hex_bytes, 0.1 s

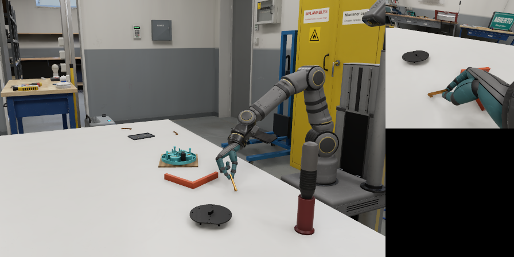R 117 411 1054, 17 80 -57, -97 5 -22, 0, tips 13 36 103, 14 44 104, 6 37 54. Base. Camera 448, 0 23 97, 100 1 0

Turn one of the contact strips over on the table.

7D18018257F279B7FEFFF800800800800800800800800800800800800
